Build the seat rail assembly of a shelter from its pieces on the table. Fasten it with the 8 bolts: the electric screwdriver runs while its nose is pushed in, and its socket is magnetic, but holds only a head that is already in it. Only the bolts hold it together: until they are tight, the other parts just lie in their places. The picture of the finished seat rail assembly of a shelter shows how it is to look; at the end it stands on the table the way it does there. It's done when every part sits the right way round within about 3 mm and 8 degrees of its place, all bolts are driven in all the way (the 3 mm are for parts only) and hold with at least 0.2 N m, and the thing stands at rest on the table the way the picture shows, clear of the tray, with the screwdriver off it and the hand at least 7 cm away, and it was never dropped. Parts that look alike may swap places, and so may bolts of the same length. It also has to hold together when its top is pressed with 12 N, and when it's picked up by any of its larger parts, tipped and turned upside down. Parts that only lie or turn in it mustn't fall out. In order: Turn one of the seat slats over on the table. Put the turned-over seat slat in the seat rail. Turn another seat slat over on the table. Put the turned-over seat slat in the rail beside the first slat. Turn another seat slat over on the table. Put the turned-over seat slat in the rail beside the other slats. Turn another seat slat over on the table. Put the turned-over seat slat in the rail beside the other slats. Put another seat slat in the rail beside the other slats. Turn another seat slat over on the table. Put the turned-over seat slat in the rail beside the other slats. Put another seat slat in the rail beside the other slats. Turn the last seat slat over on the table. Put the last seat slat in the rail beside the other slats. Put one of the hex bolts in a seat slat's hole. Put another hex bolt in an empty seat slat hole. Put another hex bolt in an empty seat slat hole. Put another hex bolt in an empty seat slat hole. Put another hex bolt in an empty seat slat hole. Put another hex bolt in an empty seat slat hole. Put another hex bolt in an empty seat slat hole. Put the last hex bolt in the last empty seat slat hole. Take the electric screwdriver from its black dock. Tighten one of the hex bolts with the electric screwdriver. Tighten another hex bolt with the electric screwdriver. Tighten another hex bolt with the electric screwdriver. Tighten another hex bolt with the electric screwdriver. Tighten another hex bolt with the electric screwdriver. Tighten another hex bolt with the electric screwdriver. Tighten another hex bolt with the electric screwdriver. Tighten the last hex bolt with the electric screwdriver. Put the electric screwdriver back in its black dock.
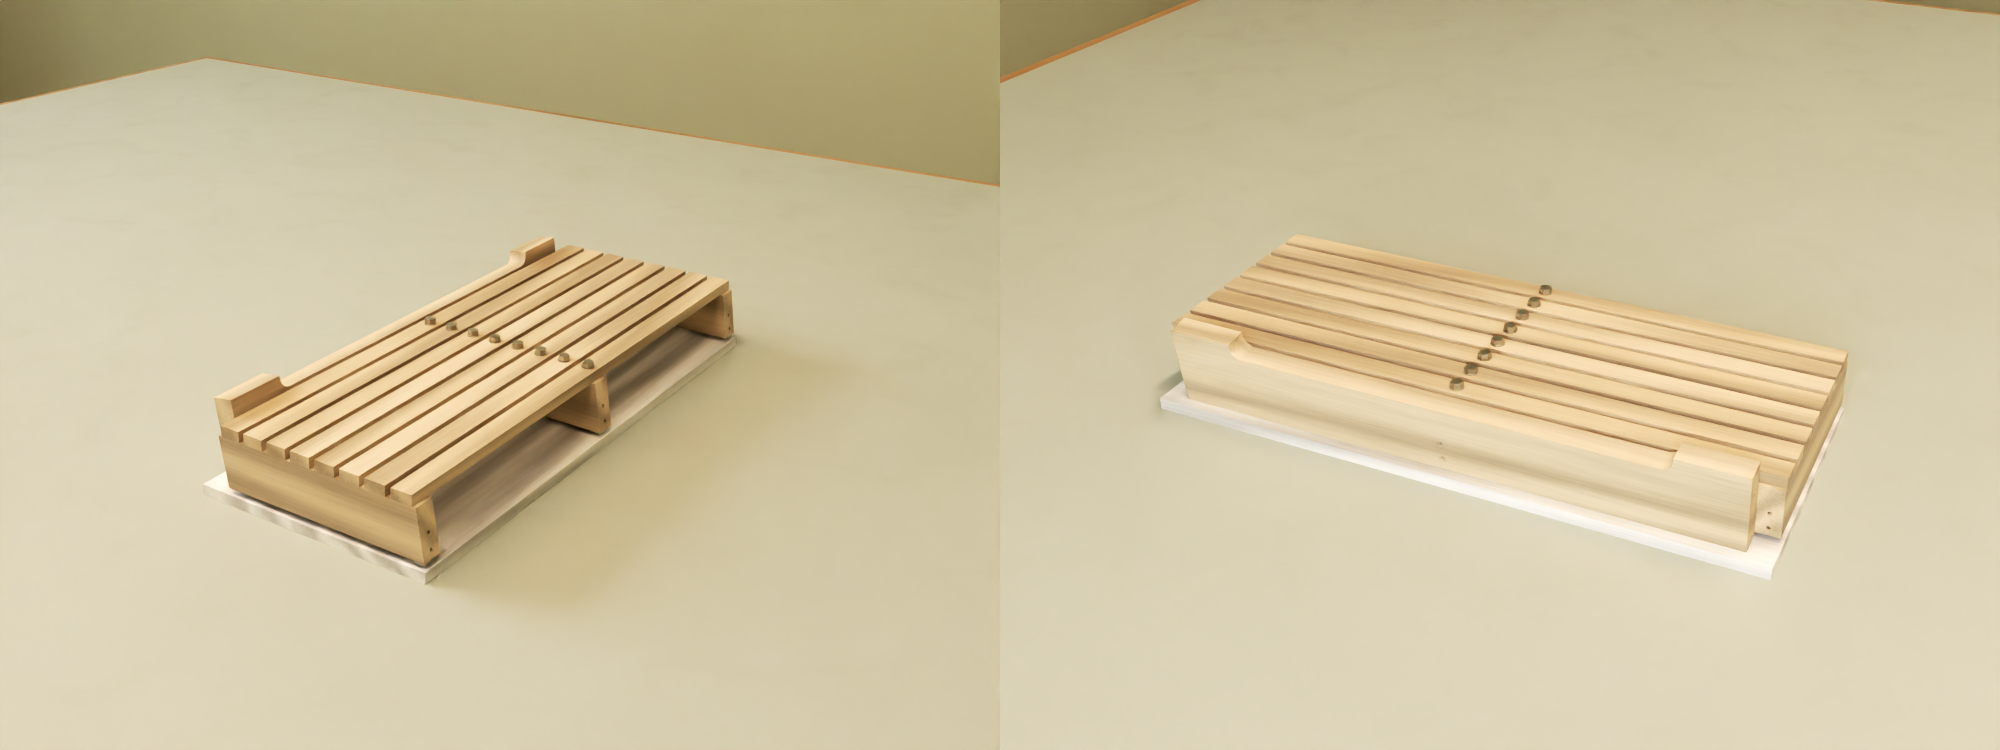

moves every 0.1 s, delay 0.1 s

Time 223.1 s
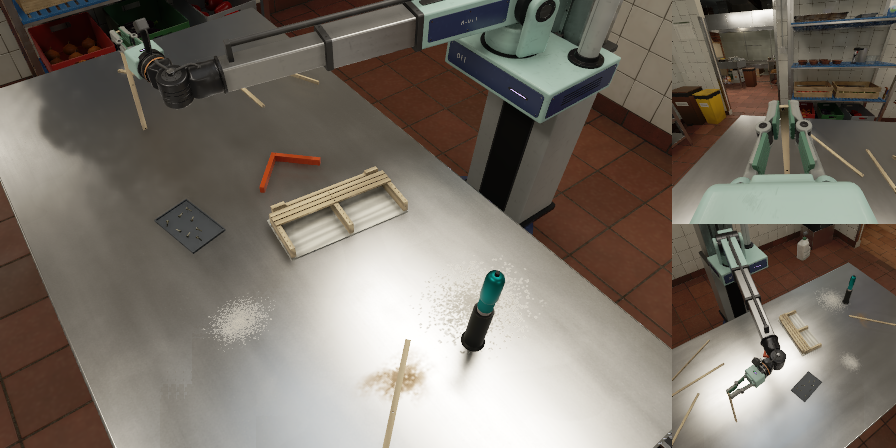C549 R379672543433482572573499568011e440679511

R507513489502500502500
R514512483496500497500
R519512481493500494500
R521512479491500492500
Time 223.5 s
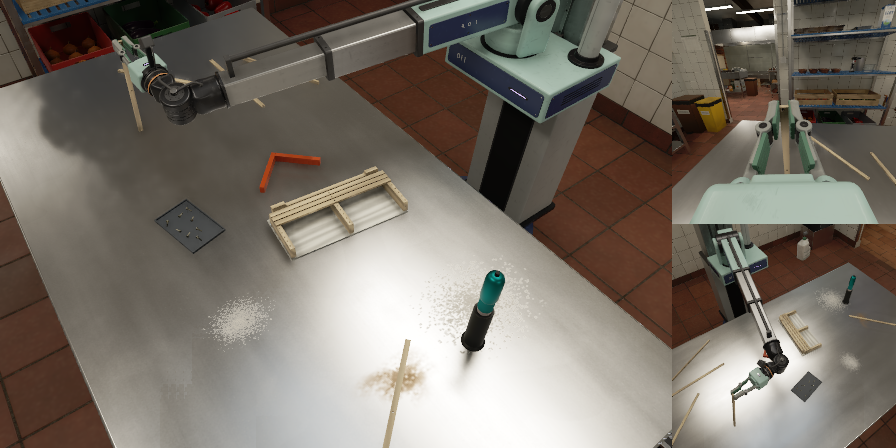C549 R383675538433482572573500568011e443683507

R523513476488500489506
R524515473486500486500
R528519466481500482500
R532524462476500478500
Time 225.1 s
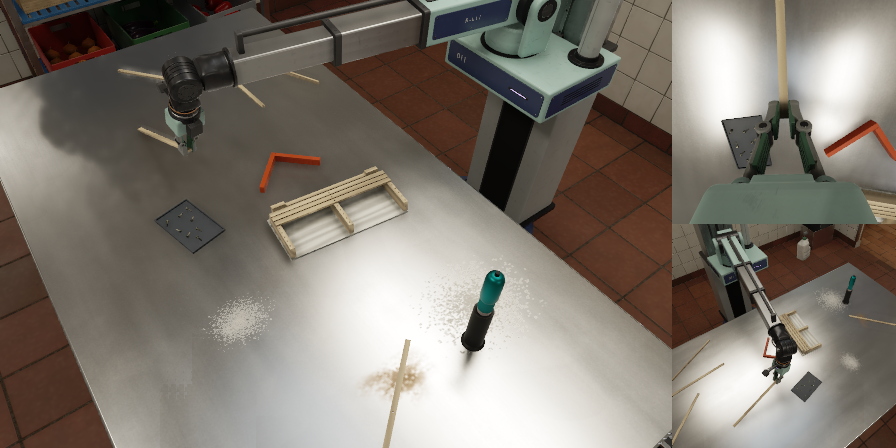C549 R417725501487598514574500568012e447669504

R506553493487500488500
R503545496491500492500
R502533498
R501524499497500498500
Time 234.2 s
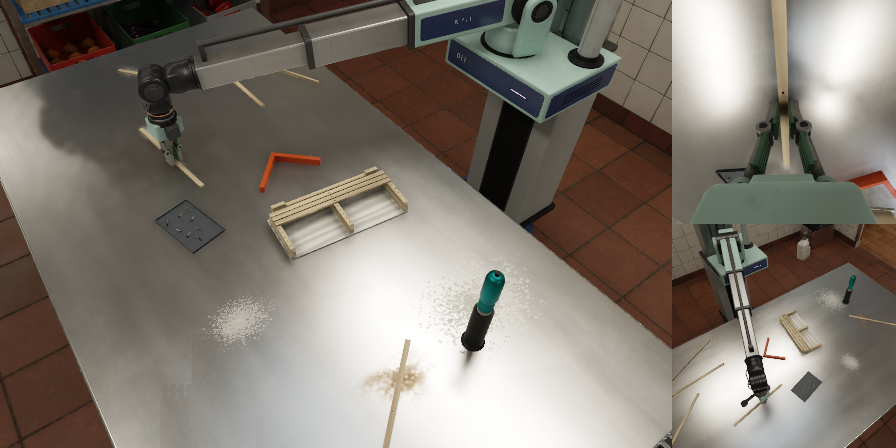C549 R399745521499600500573501568011e423685528

R510463494
R518457488500503500500
R528462484499510501500
R536473480498519503500
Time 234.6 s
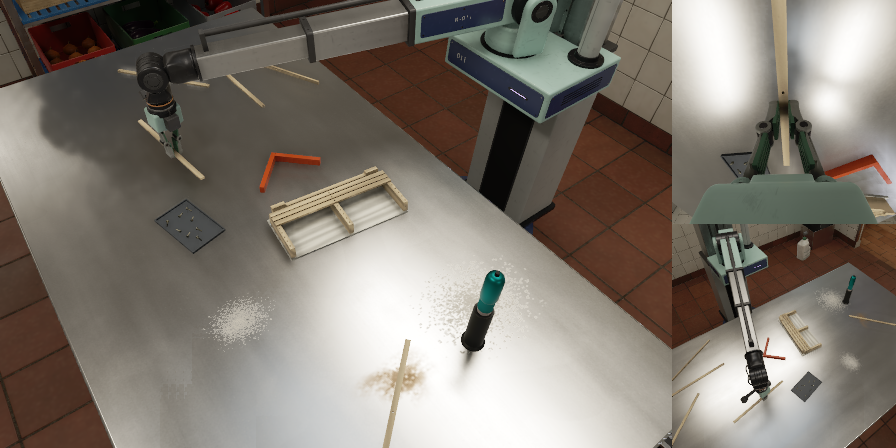C549 R403733518499600500575501567011e428673525

R543483476497527505500
R548490472497531506500
R554493470497532506500
R557494469498532506500
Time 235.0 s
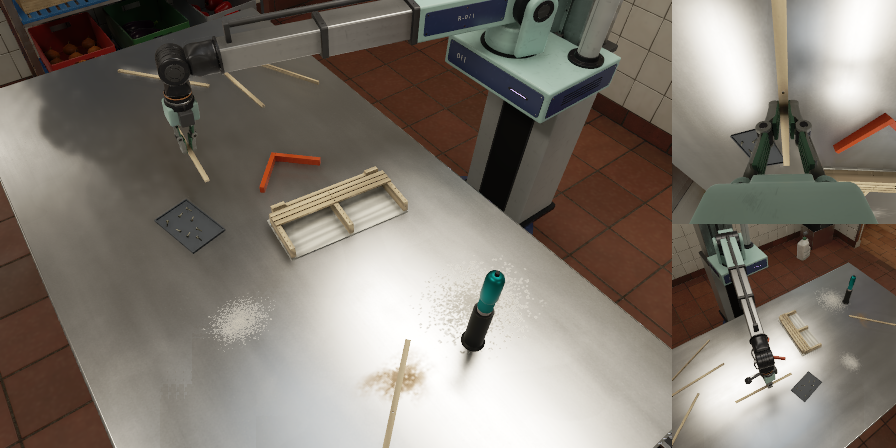C549 R417727510493600498591507541011e447669519

R560494469498532506500
R561494469499532506500
R562494469500531506500
R563494469501531506500
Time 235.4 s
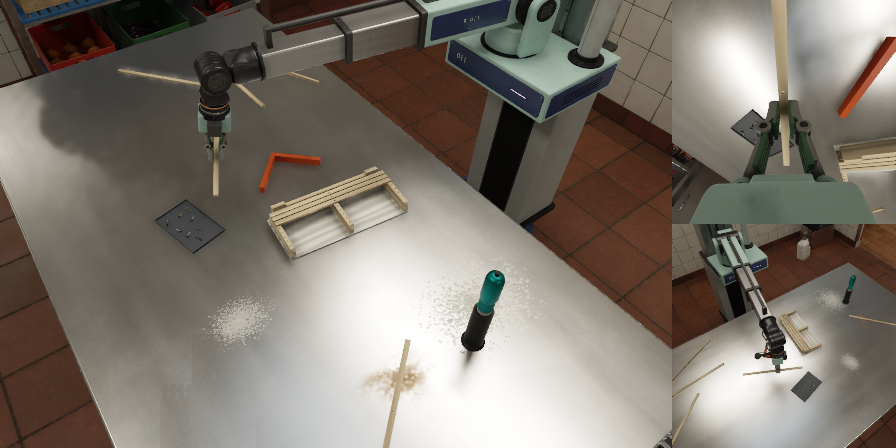C549 R438725499485599501599515504011e471668509

R562495469501531506500
R562495470501532506500
R562495470502532506500
R562495469503532505500
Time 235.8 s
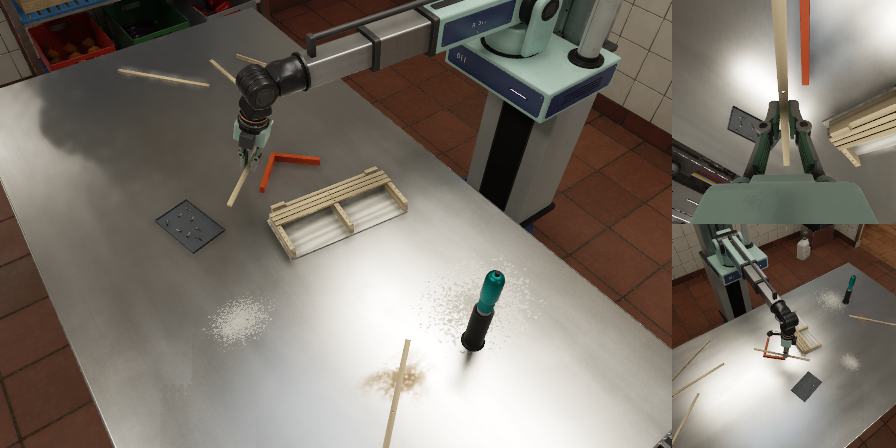C549 R459723489479597508592523469011e494667497

R563496469503532505500
R562496469503532505500
R563497470504532504500
R560499471505531504500
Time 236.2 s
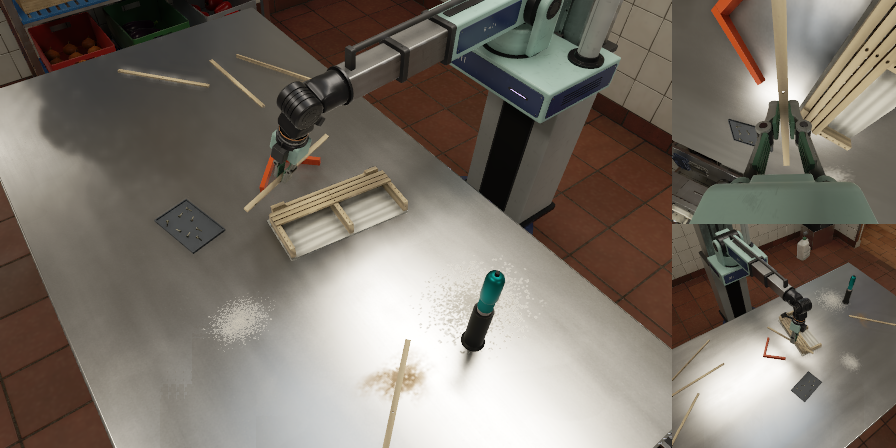C549 R480721478478595520573530438011e513667483

R551504474505529503500
R540511479504525502500
R528520485503517501500
R520526489
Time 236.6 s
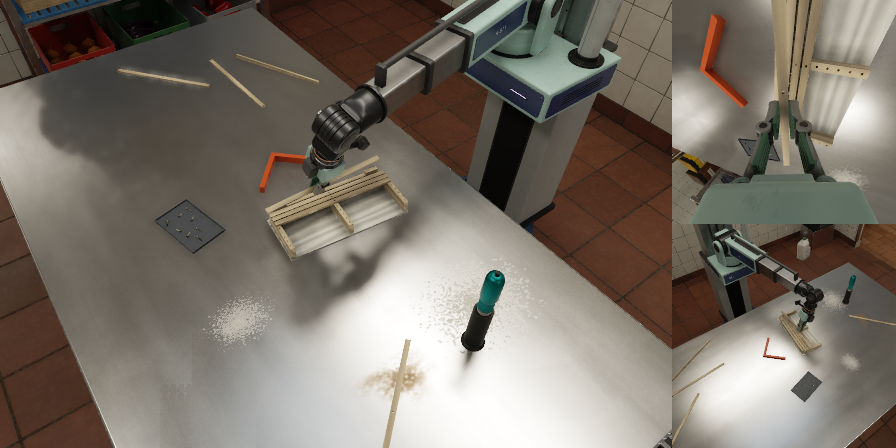C549 R495722470482594530551535421011e522668473

R512526494
R507520497
R503512499
R501505500
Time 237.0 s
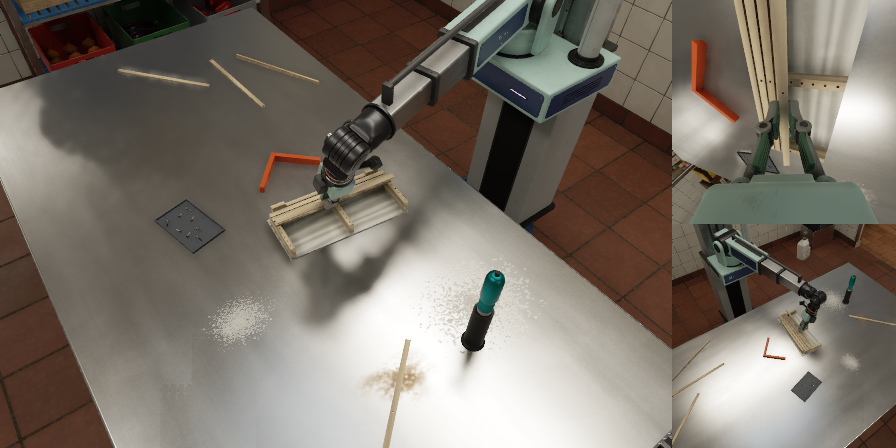C549 R501731468484593533545537418011e526676469

hold
hold
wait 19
R500502500
R500504500
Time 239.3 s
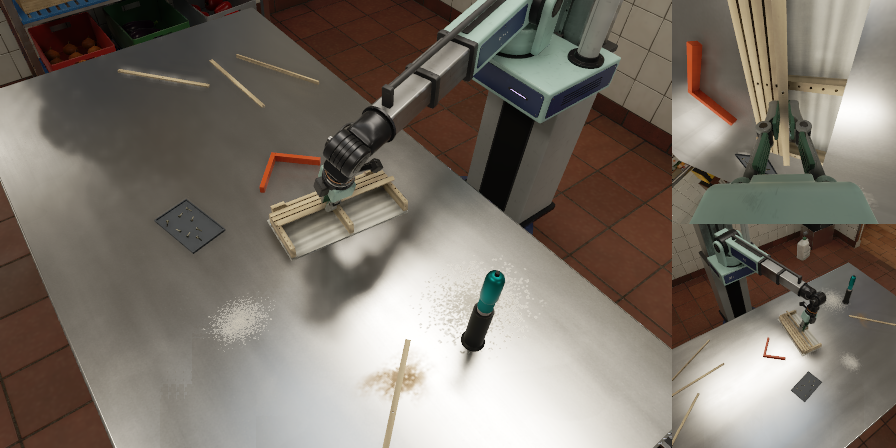C549 R501732468484593533545536418011e526677469

R500506500
R500507499
R500507499
R500506499
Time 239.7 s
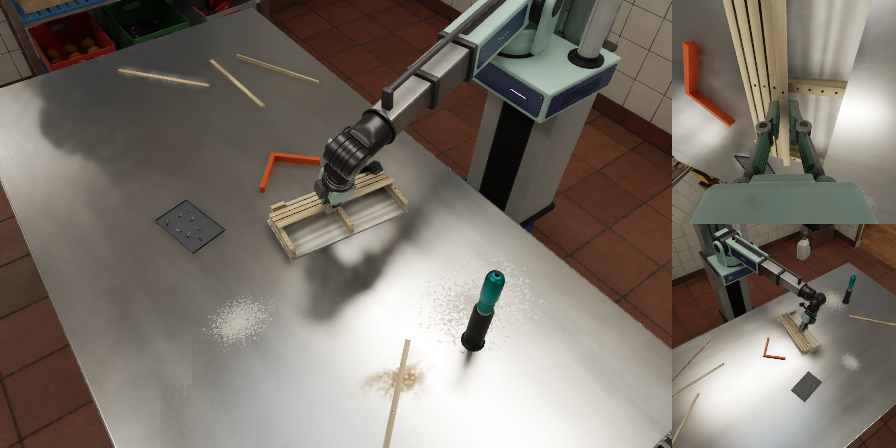C549 R501734468484593533545536418011e526679469

R500505500
hold
R500502501
hold
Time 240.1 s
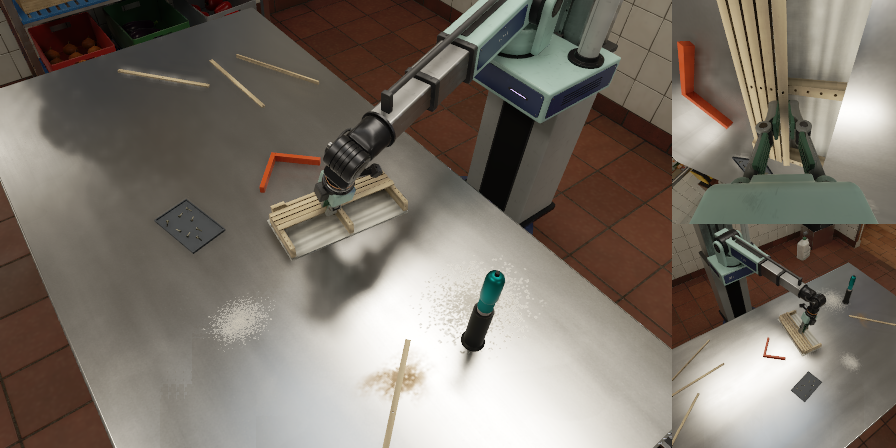C549 R501735468484593532545536418011e526680469

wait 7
R501501500
hold
hold
R501501500500500500500
hold
hold
hold
hold
hold
hold
R500501500500500500514
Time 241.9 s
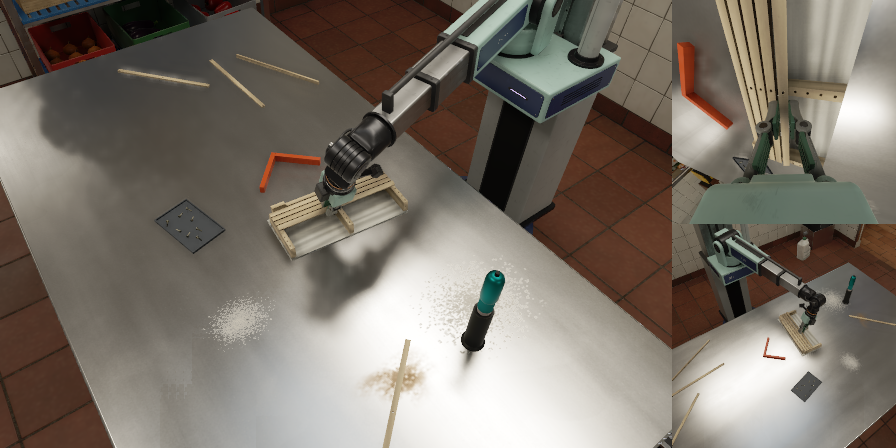C549 R501735468483593533545536418011e526680469

R500501500500500500506
hold
hold
R500500500500500500503
R500499500
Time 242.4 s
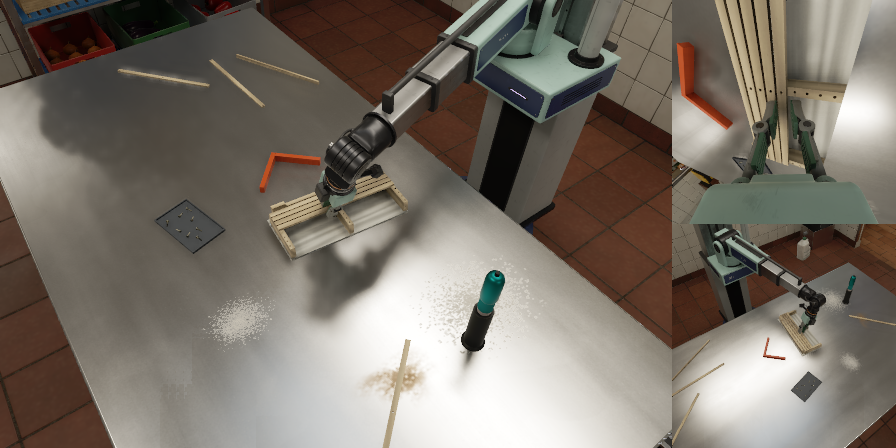C549 R501736468483593533545537418017e527680469

R500496500500500500505
R500493500
R499491500
R499493500
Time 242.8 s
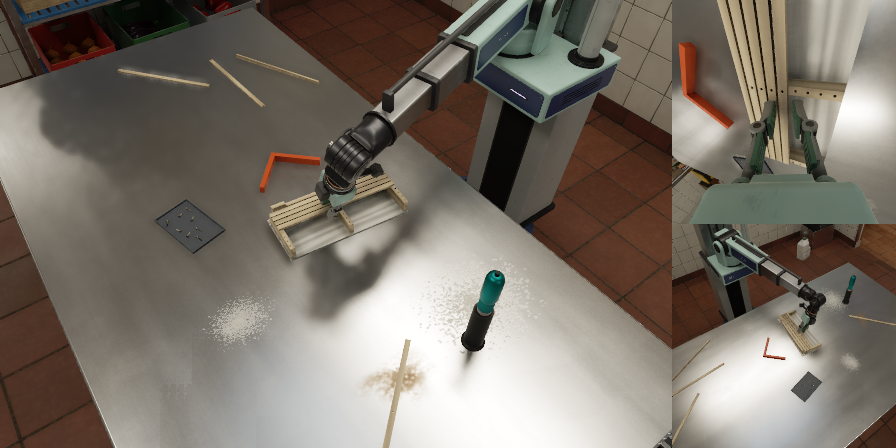C549 R501734468483593533545537418022e527678469

hold
hold
hold
hold
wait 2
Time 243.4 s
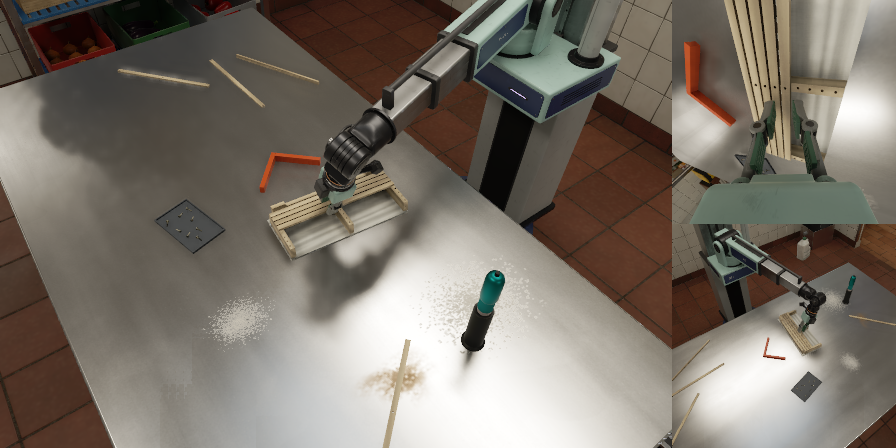C549 R501733468483593533545537418022e526678469

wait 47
R501494499
R501485497
R504480485499498499500
R509481469497494499504
R512487452496491498500
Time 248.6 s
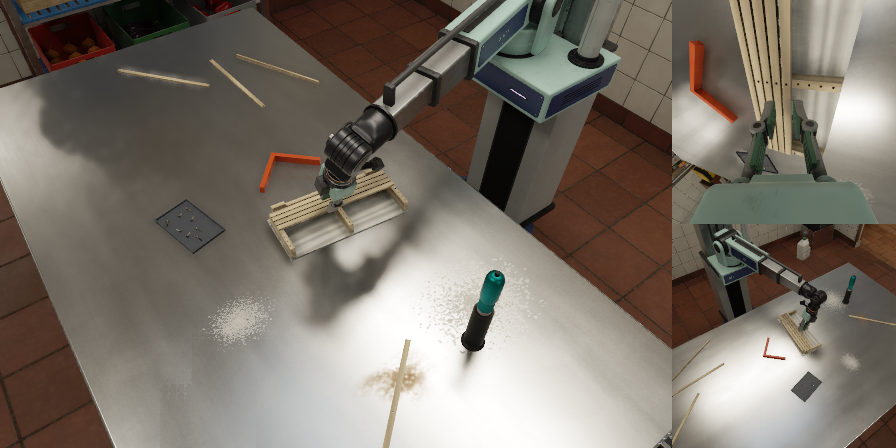C549 R502729466483593532545536418022e527674468

R513494440496488498500
R513499434495487497500
R515503432495487496500
R516504432495487496500
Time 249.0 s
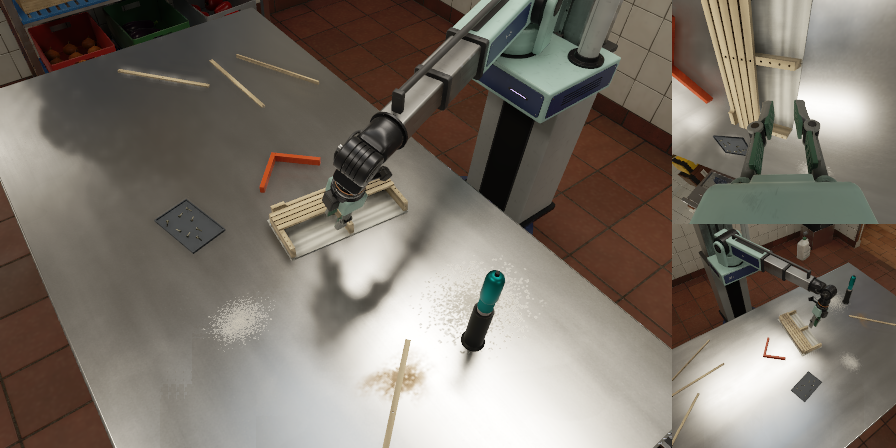C549 R506726448482595526556531423026e530671454

R517504430495487496500
R516504429495487496500
R516505429495487496500
R515506429495487496500
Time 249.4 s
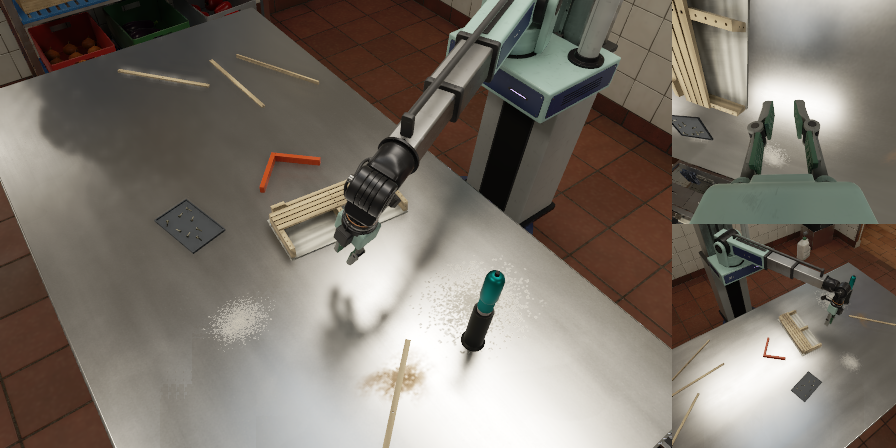C549 R512727421484597517570524432026e534671431

R515507430496487496500
R515507431496487496500
R514508431496487495500
R515508431496487495500
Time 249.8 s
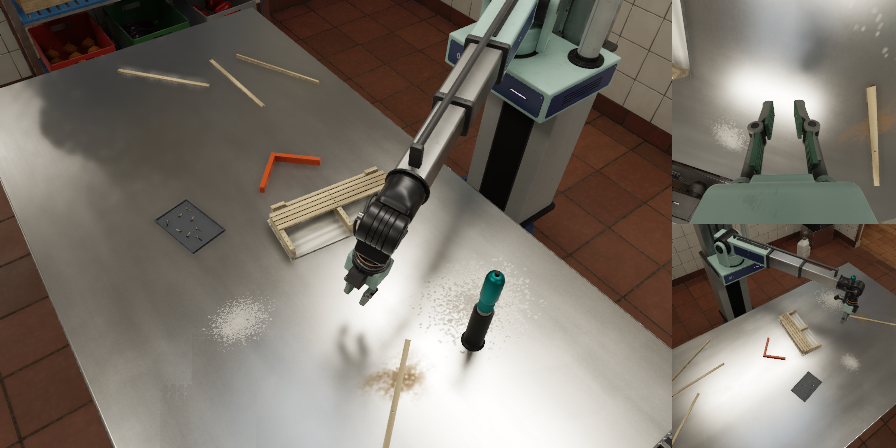C549 R517729400486598511579518441026e536672417

R515508432496488495504
R516508433496488495500
R516507433497487495500
R516506434497487495500
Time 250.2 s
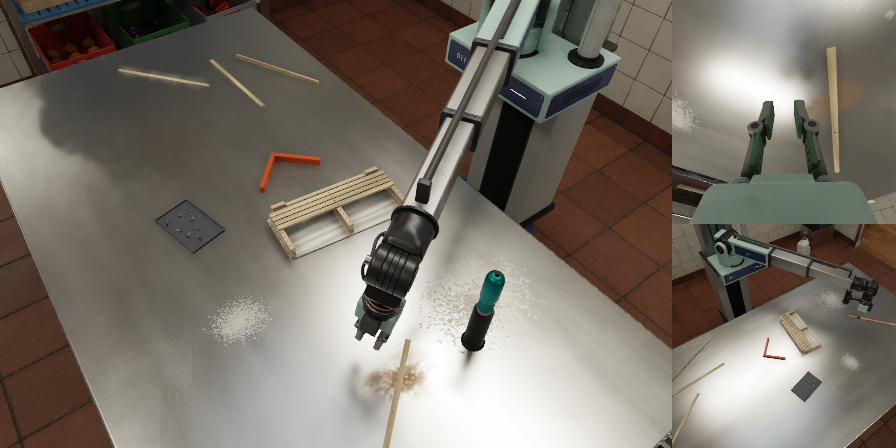C549 R522732377490599505588511453028e537674398

R516505435497487495500
R514505442497489495500
R512504449498490495500
R509503460499493496500
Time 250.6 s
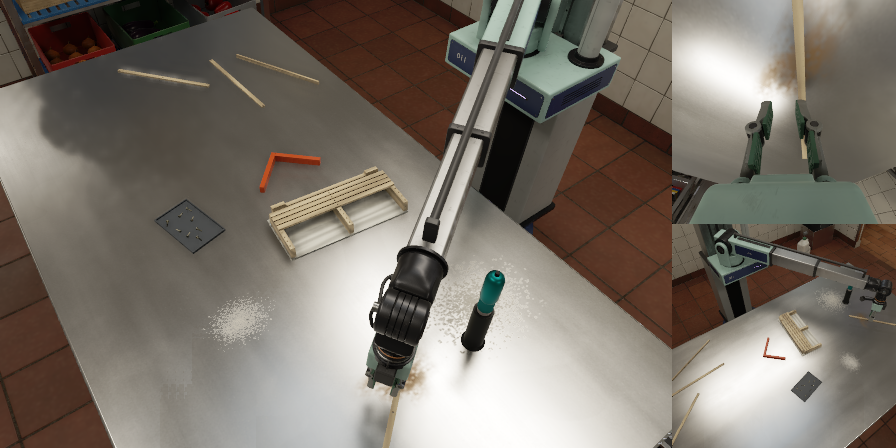C549 R527734355495600501594505467030e539676378

R506502471499495498503
R503501483499497499500
R502500491
R501500497499499499497
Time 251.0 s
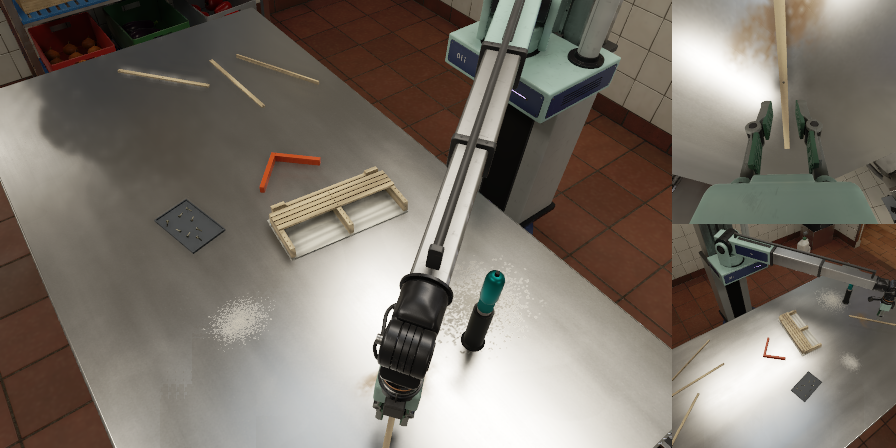C549 R530735344499600500596501473032e539677368

R500500499
R500500500500500500500
hold
hold
